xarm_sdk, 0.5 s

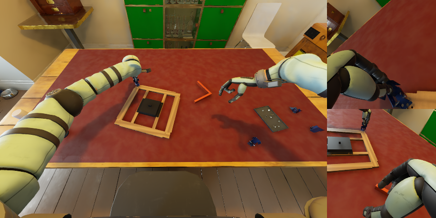R 469 -270 173, -29 35 -89, 84 53 -7, 24, tips 13 14 104, 12 64 105, 5 37 62. L 706 173 60, 6 1 -100, -90 -43 -6, 0, tips 13 -36 104, 17 -44 105, 4 -44 105. Base. Head 0 46. Camera 170 -2 539, 55 0 -84, 0 -100 0
right.set_servo_cartesian([469.3, -270.3, 172.9, -175.4, -26.7, 120.2])
right.set_gripper_position(250)
right.move_thumb(12.8, 14.3, 104.1)
right.move_index(12.4, 64.4, 105.4)
right.move_middle(5.2, 36.7, 62.0)
left.set_servo_cartesian([706.4, 173.4, 59.7, -176.7, -0.8, -64.5])
left.set_gripper_position(0)
left.move_thumb(13.0, -36.2, 104.2)
left.move_index(17.2, -44.2, 105.1)
left.move_middle(3.9, -44.3, 104.6)
base.move(0.0, 0.0, 0.0)
head.move(-0.1, 46.0)

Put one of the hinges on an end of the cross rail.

right.set_servo_cartesian([469.3, -270.2, 172.9, -175.4, -26.7, 120.2])
right.set_gripper_position(253)
right.move_thumb(12.7, 14.3, 104.1)
right.move_index(12.3, 64.2, 105.4)
right.move_middle(5.2, 36.6, 62.1)
left.set_servo_cartesian([706.4, 172.9, 54.4, -176.5, -0.8, -64.0])
left.move_thumb(15.0, -49.0, 99.2)
left.move_index(16.6, -35.5, 101.0)
left.move_middle(3.5, -40.0, 102.0)
base.move(0.0, -0.1, 0.0)
head.move(-0.3, 45.9)
